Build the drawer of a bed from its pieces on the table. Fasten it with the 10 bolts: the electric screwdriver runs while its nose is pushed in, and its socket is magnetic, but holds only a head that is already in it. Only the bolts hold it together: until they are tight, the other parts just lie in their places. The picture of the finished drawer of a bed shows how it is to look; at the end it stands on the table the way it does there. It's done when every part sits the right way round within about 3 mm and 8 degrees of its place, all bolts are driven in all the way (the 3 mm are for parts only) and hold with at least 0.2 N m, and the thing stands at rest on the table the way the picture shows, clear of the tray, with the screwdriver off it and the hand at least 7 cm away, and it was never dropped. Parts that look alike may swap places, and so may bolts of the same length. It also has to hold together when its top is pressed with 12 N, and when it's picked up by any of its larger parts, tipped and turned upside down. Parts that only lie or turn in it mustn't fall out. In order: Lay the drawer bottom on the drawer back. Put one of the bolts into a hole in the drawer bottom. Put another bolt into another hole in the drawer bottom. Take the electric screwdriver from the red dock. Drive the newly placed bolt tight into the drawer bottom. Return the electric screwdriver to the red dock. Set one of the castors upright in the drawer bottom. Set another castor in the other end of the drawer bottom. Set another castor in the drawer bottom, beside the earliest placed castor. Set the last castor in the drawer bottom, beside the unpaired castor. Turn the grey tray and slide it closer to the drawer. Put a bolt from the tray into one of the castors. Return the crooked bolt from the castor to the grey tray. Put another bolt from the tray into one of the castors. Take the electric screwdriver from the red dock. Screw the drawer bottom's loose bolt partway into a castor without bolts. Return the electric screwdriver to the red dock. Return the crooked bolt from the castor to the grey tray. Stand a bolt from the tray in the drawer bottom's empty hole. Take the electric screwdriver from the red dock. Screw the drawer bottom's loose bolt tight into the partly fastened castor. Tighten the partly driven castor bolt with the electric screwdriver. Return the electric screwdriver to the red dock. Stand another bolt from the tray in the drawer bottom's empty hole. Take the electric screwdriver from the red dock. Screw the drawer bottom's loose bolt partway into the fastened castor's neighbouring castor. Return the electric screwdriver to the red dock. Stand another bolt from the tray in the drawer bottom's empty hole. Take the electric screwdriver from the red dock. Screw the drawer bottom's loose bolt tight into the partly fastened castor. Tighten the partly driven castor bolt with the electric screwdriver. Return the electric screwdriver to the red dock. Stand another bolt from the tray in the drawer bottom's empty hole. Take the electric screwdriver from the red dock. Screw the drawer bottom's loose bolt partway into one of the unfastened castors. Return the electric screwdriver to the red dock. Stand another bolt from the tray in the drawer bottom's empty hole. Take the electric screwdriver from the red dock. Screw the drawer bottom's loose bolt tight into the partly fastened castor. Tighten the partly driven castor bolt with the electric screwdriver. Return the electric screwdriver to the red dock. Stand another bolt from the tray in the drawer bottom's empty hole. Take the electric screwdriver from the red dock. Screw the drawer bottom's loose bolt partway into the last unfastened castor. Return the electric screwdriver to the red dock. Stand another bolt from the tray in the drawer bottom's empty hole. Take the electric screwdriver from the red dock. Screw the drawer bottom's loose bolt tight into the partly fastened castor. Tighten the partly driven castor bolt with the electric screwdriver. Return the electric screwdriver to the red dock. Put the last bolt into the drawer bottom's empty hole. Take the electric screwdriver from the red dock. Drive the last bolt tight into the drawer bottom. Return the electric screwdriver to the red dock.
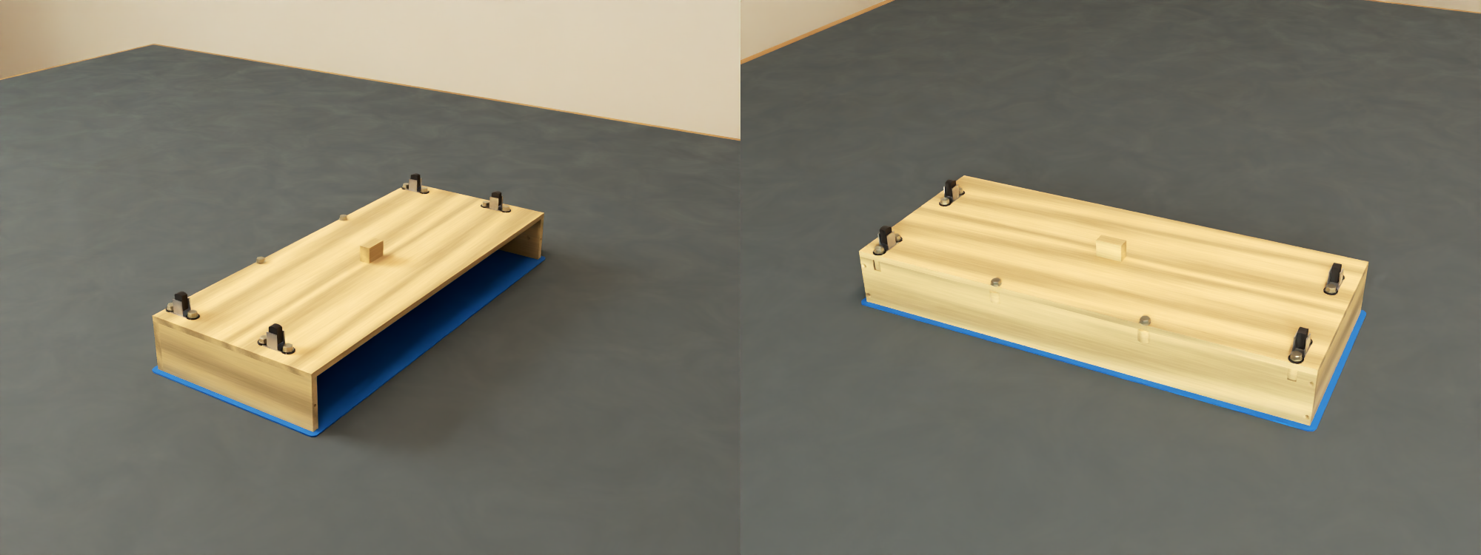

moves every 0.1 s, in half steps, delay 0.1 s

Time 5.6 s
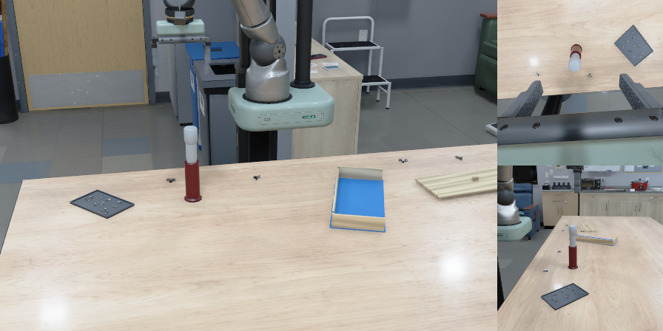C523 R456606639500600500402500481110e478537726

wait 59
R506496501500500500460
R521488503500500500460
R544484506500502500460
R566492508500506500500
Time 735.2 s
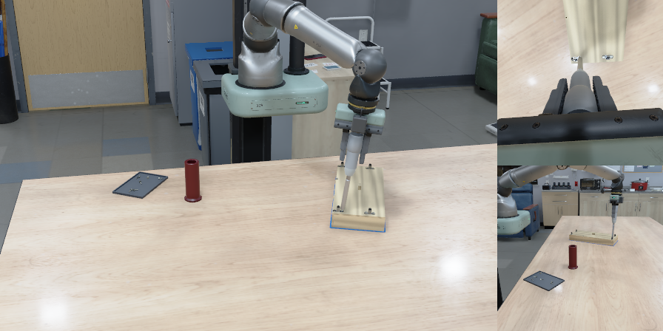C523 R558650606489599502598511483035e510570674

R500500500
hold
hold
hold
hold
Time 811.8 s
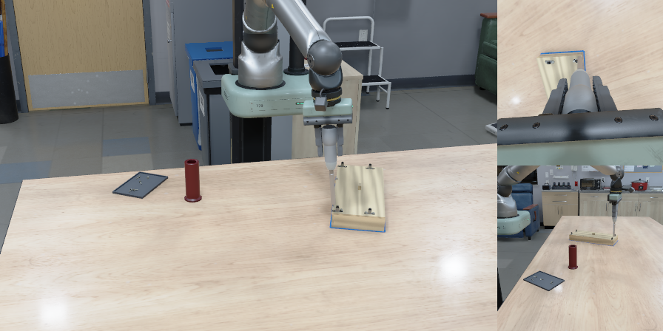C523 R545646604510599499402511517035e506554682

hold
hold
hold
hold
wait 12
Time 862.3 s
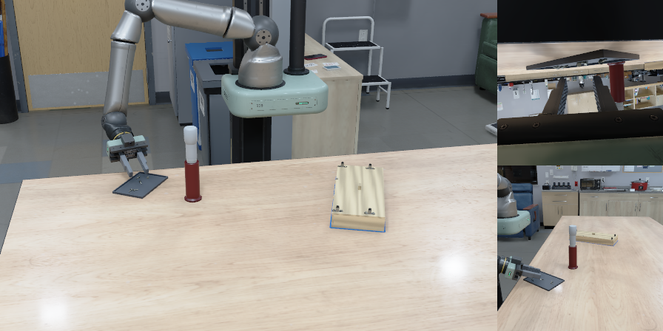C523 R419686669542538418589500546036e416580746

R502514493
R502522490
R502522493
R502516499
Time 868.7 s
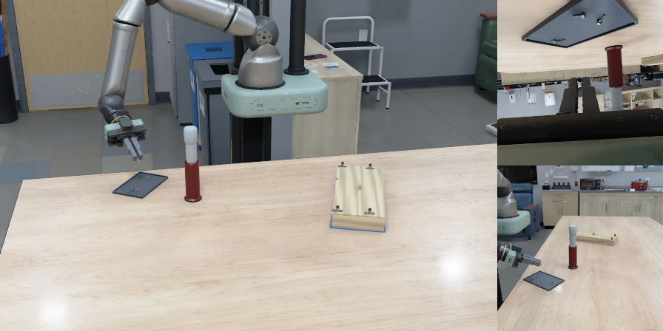C523 R420668669545545423586500551006e426559743

R521408493516484510500
R534412488517484512500
R549418481517484512500
R565432478516486513500
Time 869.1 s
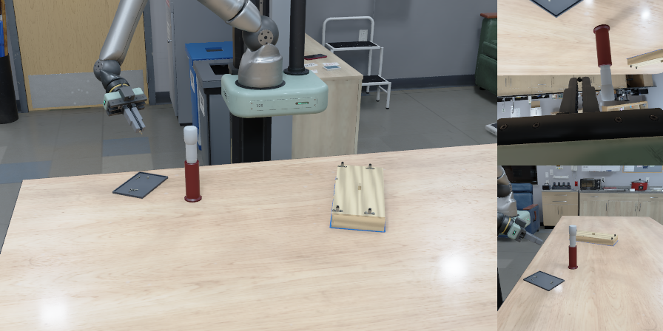C523 R426648667548558435580501560006e443539738

R578448475516486513500
R586464473516484513500
R590480470516484513500e564462483
R592490471516484516500
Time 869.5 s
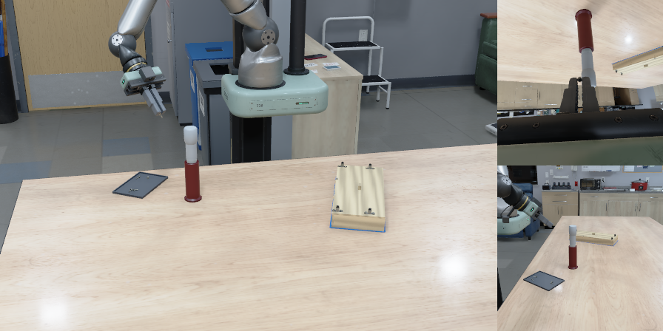C523 R443638661548571448573501569006e459528734

R595496471516484516500
R598500471514486514500
R595500471513486515500
R595498474514484517500
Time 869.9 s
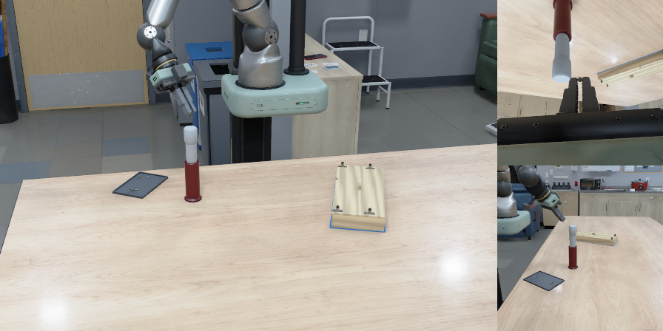C523 R465637655545581462564500577006e473523729

R596496472514484517500
R595496471511486517500
R594498469511486517500
R594500469511486517500
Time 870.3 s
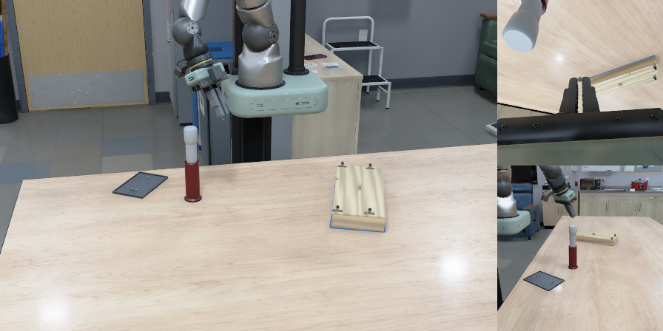C523 R483636650538589474556501583006e483521726

R595502468510486518500
R597502470510486518500
R598502471510484518500
R595500471508486519500
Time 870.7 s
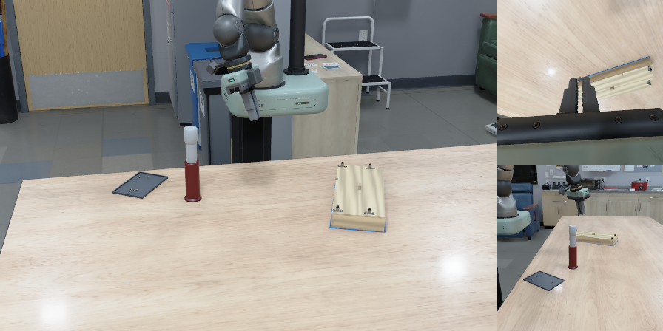C523 R507637642526595486545501589006e498521718

R595502471508486519500e552514465
R594506469508486519500
R592512471507486518500
R592524471507484518500
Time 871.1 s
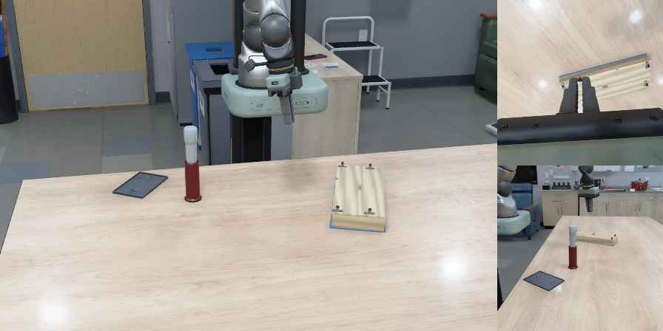C523 R528638636513599494535501594006e510526710

R585538471505484519500
R575558477504486520500
R563574485504488520500
R547586487503488516500
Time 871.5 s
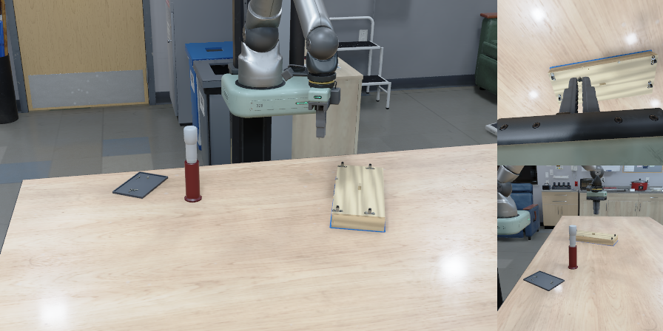C523 R546648631498600499524501597006e525537699

R531590493502490512500
R517578499501494507500
R507564499501496504500e514538473
R502548499
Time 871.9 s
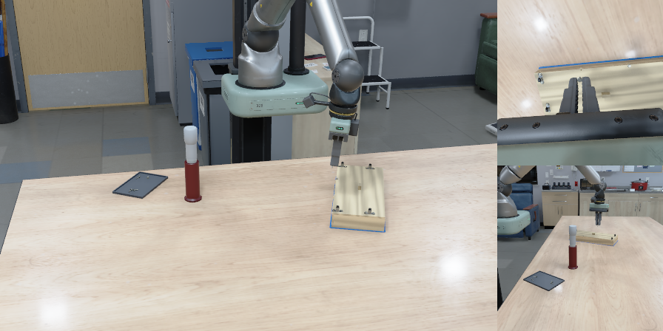C523 R552666629490599501518501598006e533548691

R499534498
R500516500
hold
hold
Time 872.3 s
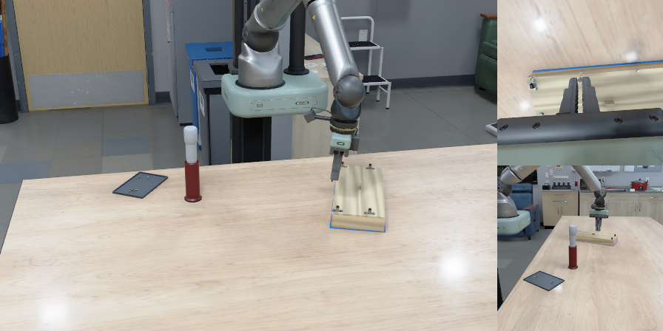C523 R552672629490599501517501599006e534550689

hold
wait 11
R502504499
R506516498
R509528498
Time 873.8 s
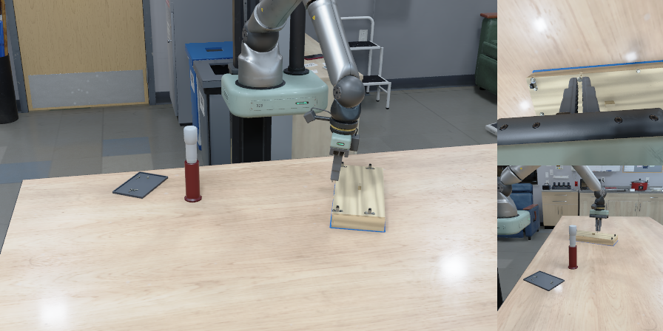C523 R553674629490599501517501599006e534551688

R510530500
R509524498
R504522499
R500518500
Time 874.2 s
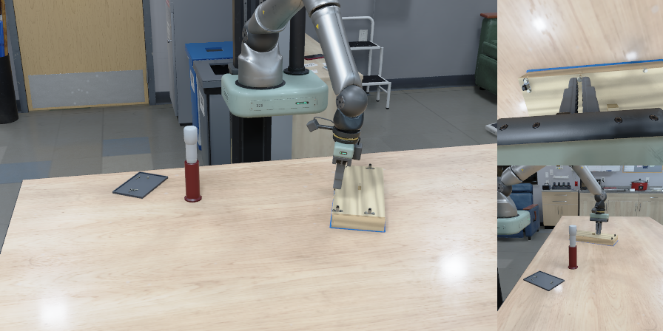C523 R554679629490599501517501599006e536555686

R501512502
R501510502
R501510502
R500508500
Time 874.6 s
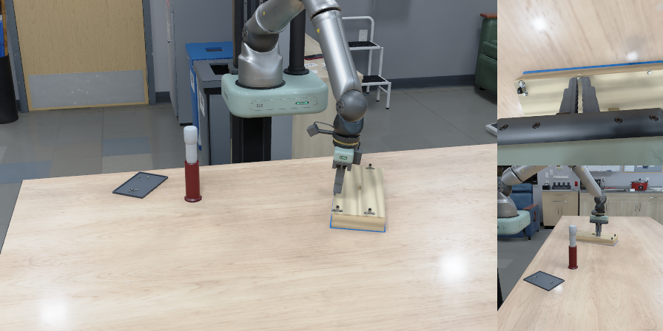C523 R554682629490599501517501599006e537557686

hold
R498502501
hold
hold
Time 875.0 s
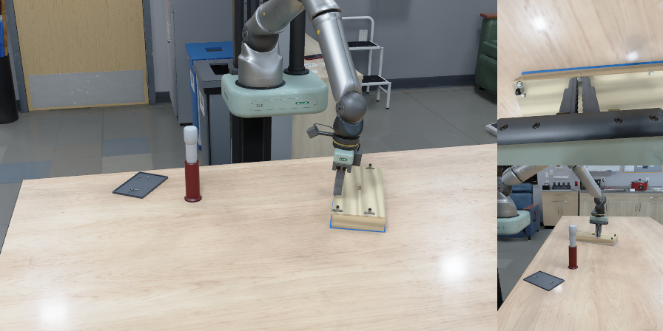C523 R554683629490600501517501599006e537557686

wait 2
R498502501
R498504501
R498508501
hold
R497504503
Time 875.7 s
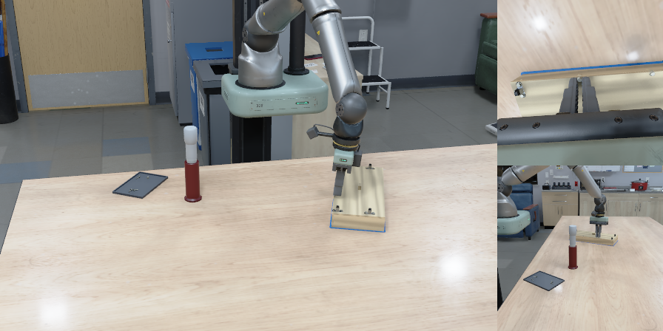C523 R554683629490599501517501599006e537558685

hold
hold
hold
hold
R498502501
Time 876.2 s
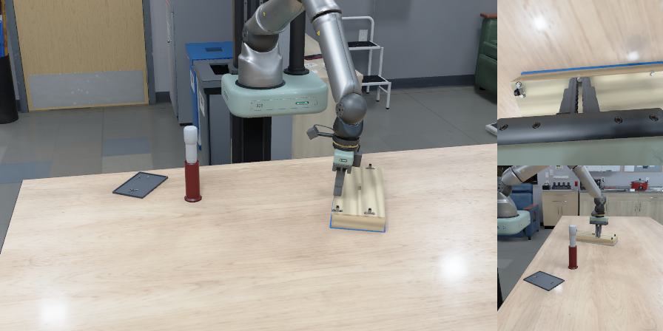C523 R554683629490600500517501599006e537557685

hold
hold
R498502501501500502515
R498502501501500502505
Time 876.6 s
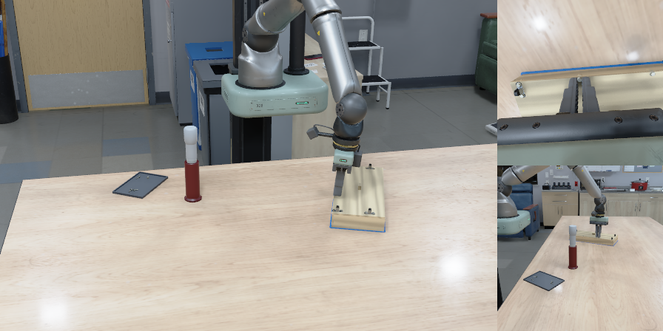C523 R554683629490599501517501599018e537558685

hold
hold
hold
hold
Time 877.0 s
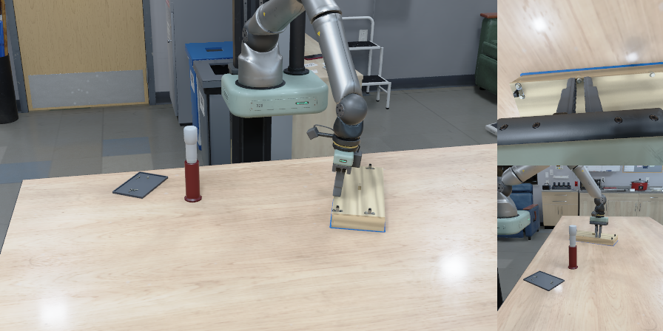C523 R554684629489599501517501599011e537558685

hold
hold
hold
hold
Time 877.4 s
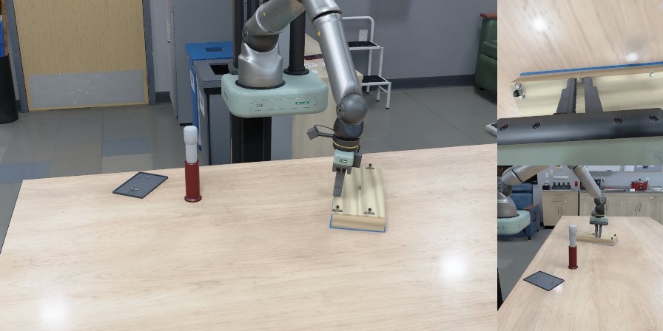C523 R554684629489599501517501599011e537558685

hold
hold
hold
hold
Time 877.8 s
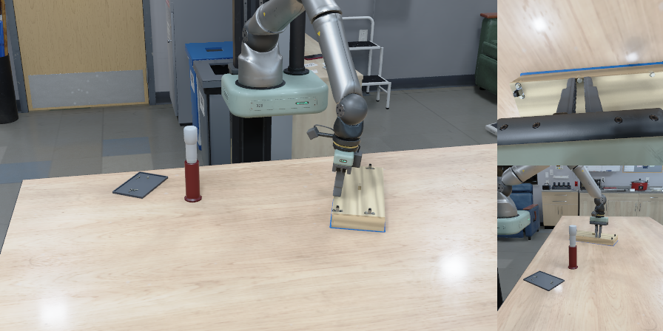C523 R554684629489599501517501599011e537558685

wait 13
R498484501
R496462501500500500540
R477446503499492498540
R454442507500482497540
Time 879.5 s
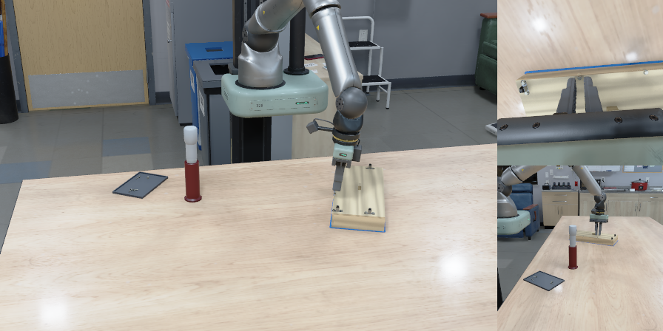C523 R552676630490599500515501599011e535552688

R436446511500474497540
R429452512502468499540
R428458513502466499513e434458521
R426462511500464497500
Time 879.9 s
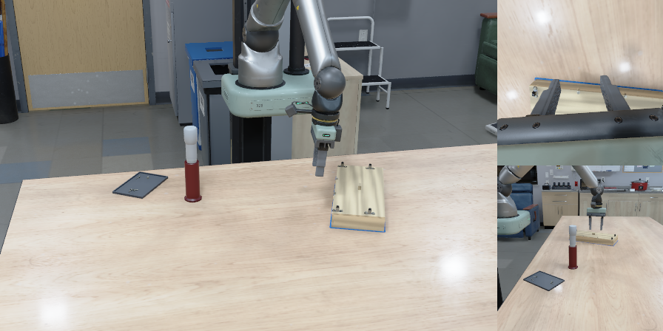C523 R537665632491600499492501600060e522542693

R425466513500464497500
R423468514502464499500
R422466512503464497500
R421466514502464496500
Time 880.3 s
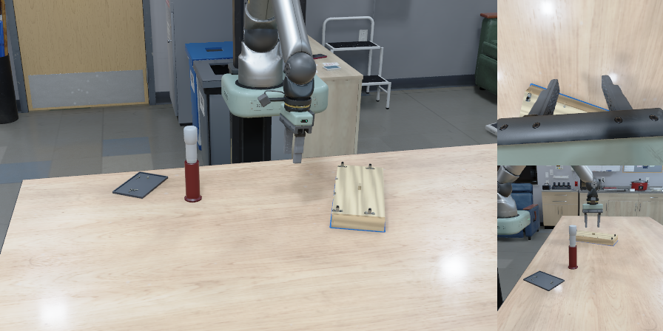C523 R520658635494600497464500593060e508535698

R421468514500464497500
R421466514502464499500
R422466512503464497500
R422468512503464497500
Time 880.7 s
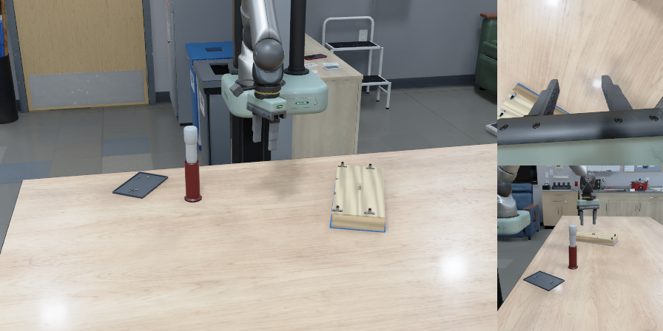C523 R503650638497600497440501580060e495530705

R421466514502464499500e447488533
R422464515502464499500
R421466514502464499500
R422472515504464499500
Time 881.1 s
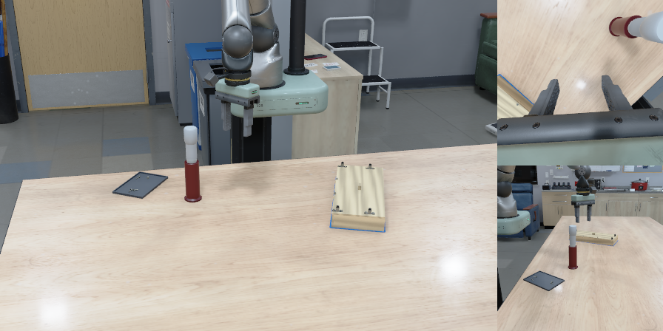C523 R487643640499600497422501563060e487528711

R420474516504466499500
R417472516502466499500
R423474514502472499500
R429480512503480500500
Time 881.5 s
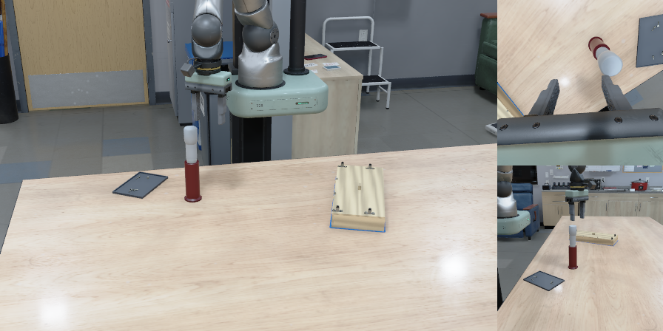C523 R467637644500600499408501539060e477526718

R447494508501488502500
R465506505
R483510501500500500500
R493506501
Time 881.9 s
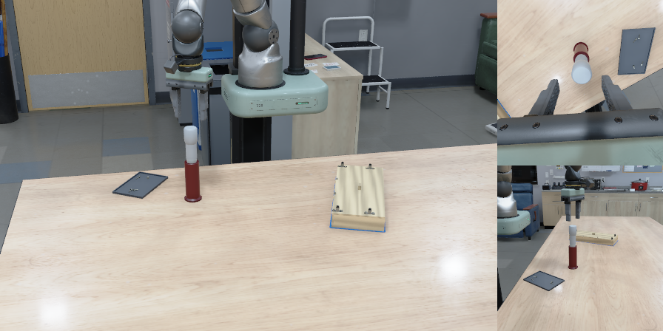C523 R459637645500600500406500534060e474527719

hold
hold
hold
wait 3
R502502499500500500496
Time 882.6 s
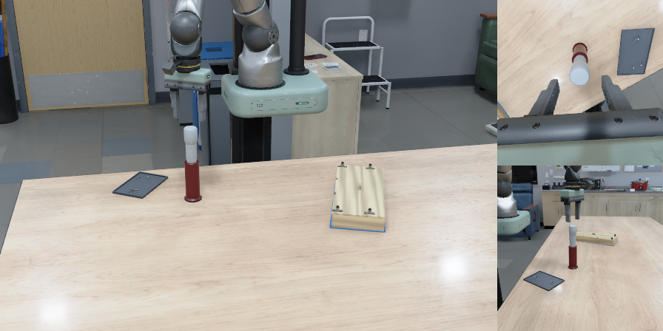C523 R459637645500600500406500534060e473527719

R502516499
R500536500e484514487
R498556501
R500570500
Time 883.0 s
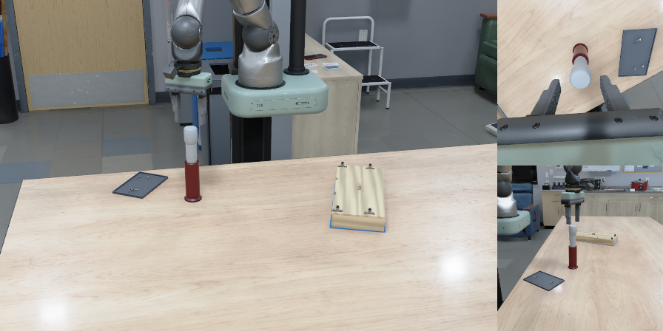C523 R459642645500600500406500534056e471530716

R503570500
R501564502
R501550502
R501536502
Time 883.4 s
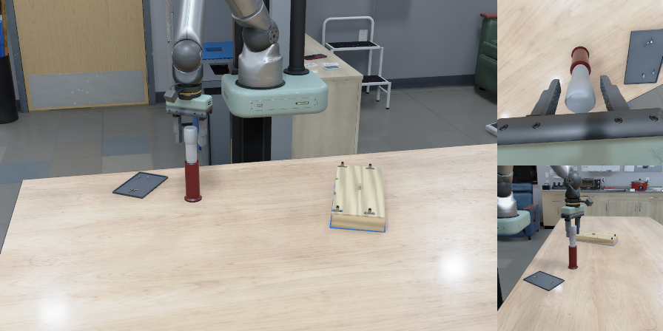C523 R459657645500600500406500534056e468536709

R498518501
R498506501
hold
R500500500500500500460
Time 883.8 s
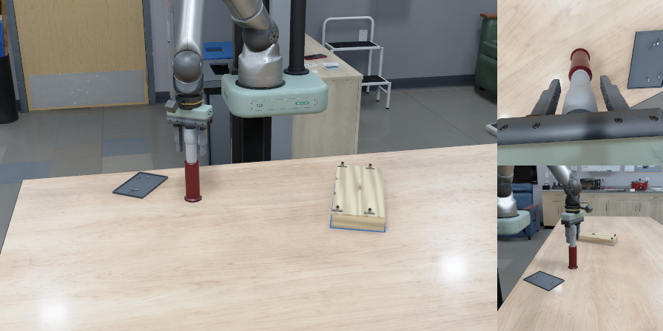C523 R459661646500600500406500534056e468537708

R500500500500500500460
R500500500500500500460
R500498500500500500490
R500498500500500500490
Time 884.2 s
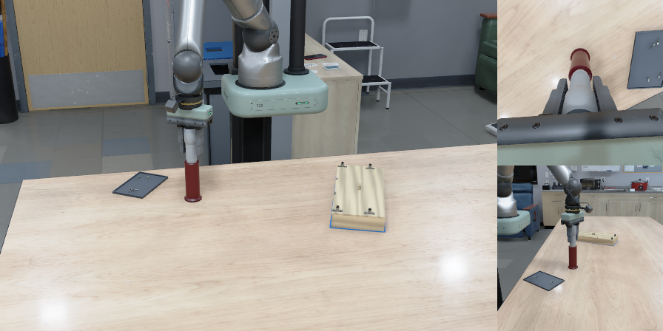C523 R459661646500600500406500534035e468537708

R500500500500500500490
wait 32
R500498500
R500482500
R501460502
R501434502
R500416500
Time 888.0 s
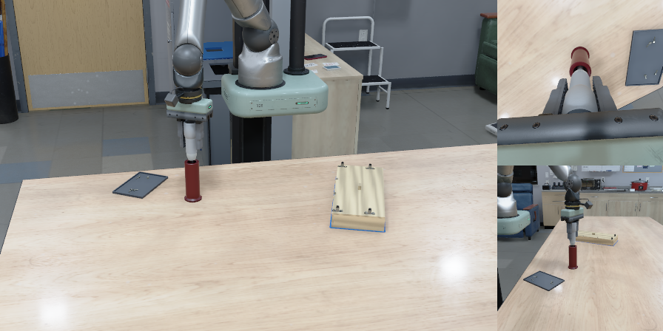C523 R459653646500600500406500534035e470533712

R499404498e517464543
R500400500
R517414496500506500500
R544436490500512500500
